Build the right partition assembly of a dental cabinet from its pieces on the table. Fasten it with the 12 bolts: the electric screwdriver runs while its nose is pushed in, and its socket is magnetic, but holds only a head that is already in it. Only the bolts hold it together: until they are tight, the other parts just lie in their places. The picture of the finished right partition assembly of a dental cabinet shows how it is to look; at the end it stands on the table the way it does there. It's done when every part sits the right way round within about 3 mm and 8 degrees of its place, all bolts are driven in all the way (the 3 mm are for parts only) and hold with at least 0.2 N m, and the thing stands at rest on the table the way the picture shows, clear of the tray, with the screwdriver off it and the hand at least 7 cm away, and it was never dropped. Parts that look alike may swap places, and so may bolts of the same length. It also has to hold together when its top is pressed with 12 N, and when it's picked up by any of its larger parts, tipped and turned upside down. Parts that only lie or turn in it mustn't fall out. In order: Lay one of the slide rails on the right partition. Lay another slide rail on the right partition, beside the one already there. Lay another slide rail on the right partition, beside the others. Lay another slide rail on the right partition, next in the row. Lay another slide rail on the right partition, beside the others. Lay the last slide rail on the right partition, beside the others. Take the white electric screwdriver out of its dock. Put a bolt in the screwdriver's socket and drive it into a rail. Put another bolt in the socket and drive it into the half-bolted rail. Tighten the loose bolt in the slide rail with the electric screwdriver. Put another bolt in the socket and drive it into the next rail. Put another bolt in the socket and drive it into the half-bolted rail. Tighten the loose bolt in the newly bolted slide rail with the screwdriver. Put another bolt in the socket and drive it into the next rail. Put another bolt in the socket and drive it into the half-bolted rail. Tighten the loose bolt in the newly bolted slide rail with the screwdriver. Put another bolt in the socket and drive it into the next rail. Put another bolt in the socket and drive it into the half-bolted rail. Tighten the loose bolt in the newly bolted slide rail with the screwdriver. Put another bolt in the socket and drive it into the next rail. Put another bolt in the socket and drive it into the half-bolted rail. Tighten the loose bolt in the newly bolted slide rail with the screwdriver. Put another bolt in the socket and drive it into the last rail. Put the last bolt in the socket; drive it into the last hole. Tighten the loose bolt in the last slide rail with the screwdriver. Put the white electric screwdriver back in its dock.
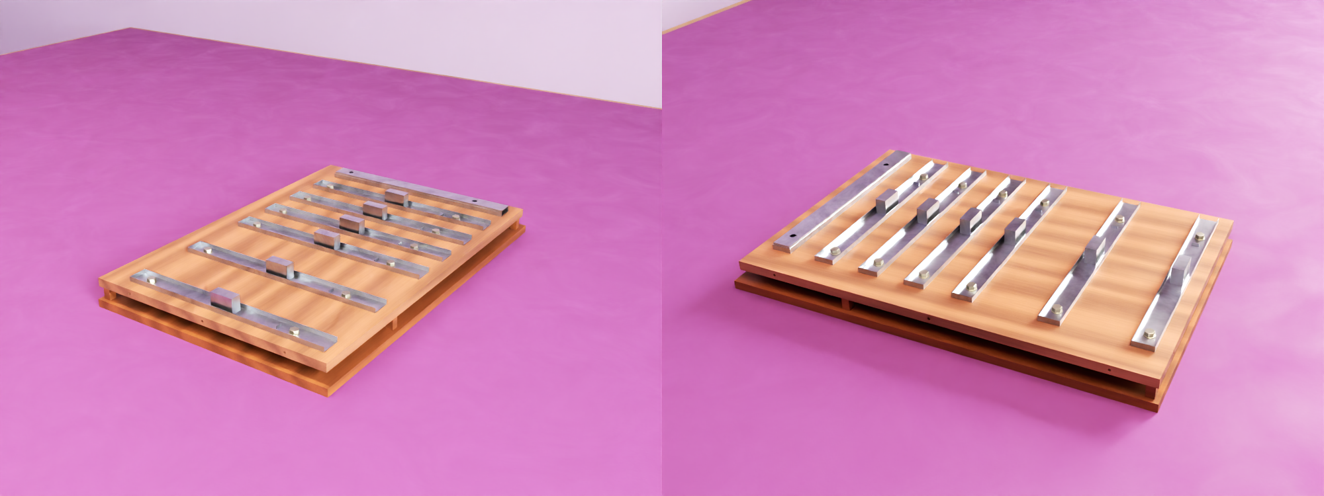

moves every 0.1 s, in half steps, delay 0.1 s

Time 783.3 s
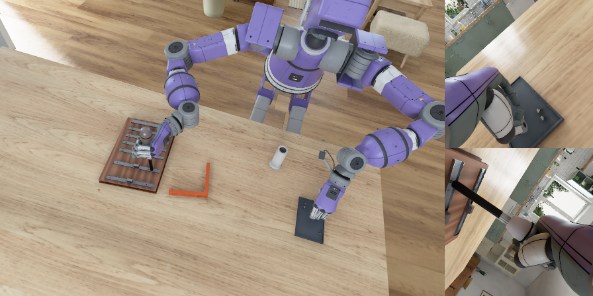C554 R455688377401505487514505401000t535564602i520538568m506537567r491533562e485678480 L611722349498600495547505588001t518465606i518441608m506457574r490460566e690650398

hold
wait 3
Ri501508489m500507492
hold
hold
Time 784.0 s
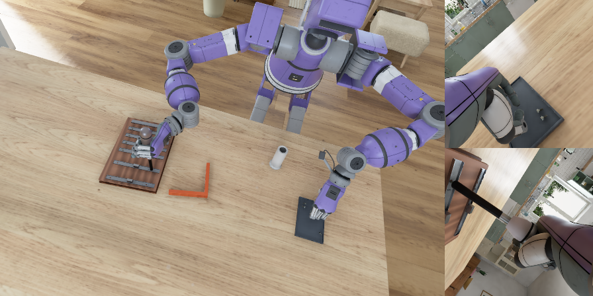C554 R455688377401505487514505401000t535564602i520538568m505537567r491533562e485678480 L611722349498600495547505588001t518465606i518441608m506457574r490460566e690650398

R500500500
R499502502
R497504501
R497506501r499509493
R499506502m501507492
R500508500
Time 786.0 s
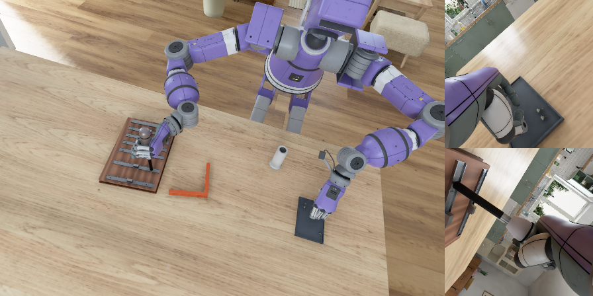C554 R455689377401506487513505401000t535564602i520538568m506537568r490533562e485678481 L611722349498600495547505588001t518465606i518441608m506457574r490460566e690650398

Rm499507492
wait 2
Ri501508489
R501504496502496501500r500509493
R502504494502492501500m500507492
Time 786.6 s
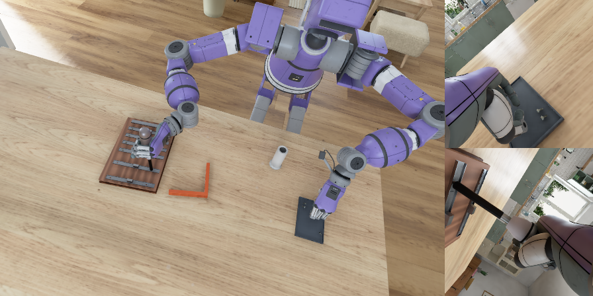C554 R455689377401506487514505401000t535564602i520538568m505537567r490533562e485678481 L611722349498600495547505588001t518465606i518441608m506457574r490460566e690650398

R503502497499492502500
R503502499499494502500
hold
R503502499m501507492
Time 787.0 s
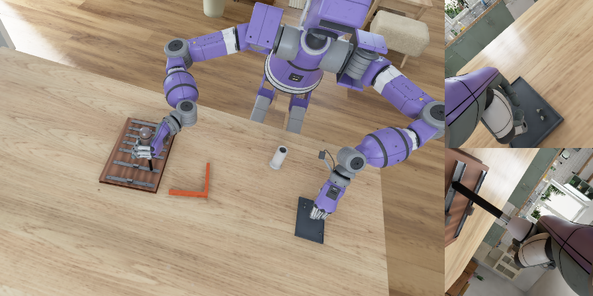C554 R455688377402506482518505402000t535564602i520538568m505537567r491533562e485677482 L611722349498600495547505588001t518465606i518441608m506457574r490460566e690650398

R503498499
R503494497
R503486499
R502482501
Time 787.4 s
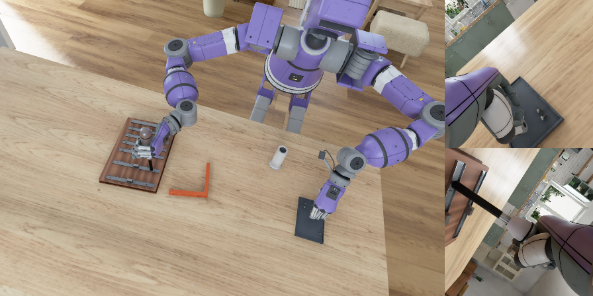C554 R455688376402505482519506402000t535564602i520538568m506537567r491533562e485677482 L611722349498600495547505588001t518465606i518441608m506457574r490460566e690650398

Rr499508493
hold
Ri500508489
hold
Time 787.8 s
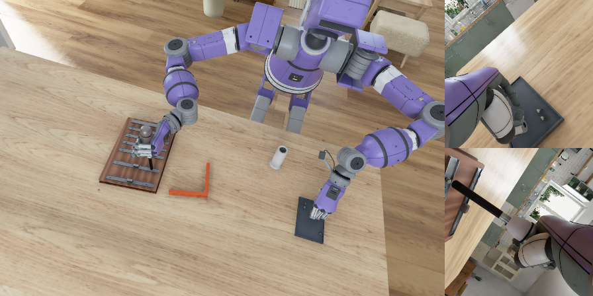C554 R455686376402505482519505402000t535564602i520538568m506537568r491533562e485677482 L611722349498600495547505588001t518465606i518441608m506457574r490460566e690650398

R500498500m499507492
Rr499508493
hold
Ri501508489
hold
hold
hold
hold
hold
Rm501507492
hold
hold
hold
hold
Ri502508489
hold
Rm500507492
hold
hold
Ri501508489
hold
Rm499507492
hold
hold
hold
hold
hold
Ri500508489
hold
Rm500507492
hold
hold
Ri501508489
hold
Rm501507492
hold
hold
hold
hold
hold
hold
Rm500507492
hold
Ri502508489
hold
hold
hold
Ri501508489m499507492
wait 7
Rm500507492 L499500502t500498500i500502500
Ri500508489 L494506511500508500500t500496500i501505500
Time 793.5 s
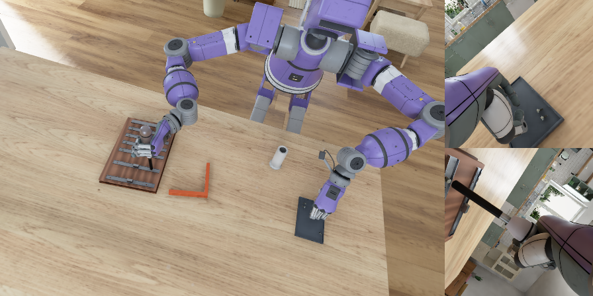C554 R455686376402505482519505402000t535564602i520538568m505537567r491533562e485677482 L611722349498600495547505588000t518464606i518441608m506457574r490460566e690650398

Rr499508492 L489512522500516500500
L487516527500520500500t500497500i501505500
L485516527500520500500t500497500i500504500
L490514518500512500500t500497500
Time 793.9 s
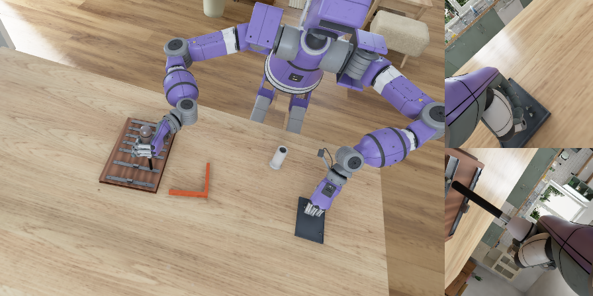C554 R455686376402505482519505402000t535564602i520538568m505537567r491533562e485677482 L607726355497600496559505581000t518460607i519447608m506457574r490460566e691652398

Ri501508489m501507492 L496512507t500496500
L498508499t500498498i501503498m500500499r500500499
L497504495t500497498i501504498m500500497r500500497
Rr499509493 L496504492i501504498
